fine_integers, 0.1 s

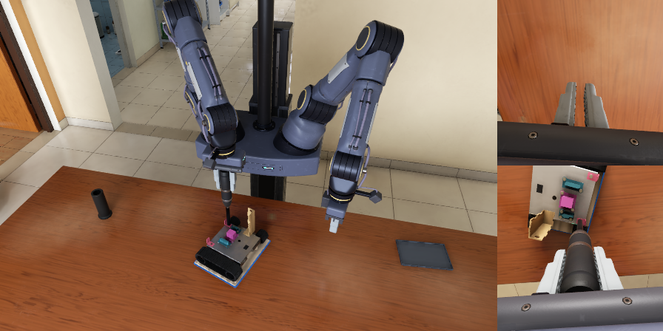R 408 -19 223, 0 0 -100, 0 -100 0, 32. L 411 303 133, 0 0 -100, 99 -16 0, 9. Base. Camera 1143 244 915, -76 -20 -62, -24 97 -1
40819,-1914,22328,-31397,-9,59,3156,41133,30315,13256,23977,20299,-92,938,0,0,0

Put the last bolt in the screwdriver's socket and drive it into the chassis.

40824,-1941,22367,-31388,-10,62,0,41145,30316,13245,23976,20305,-98,969,0,4,0
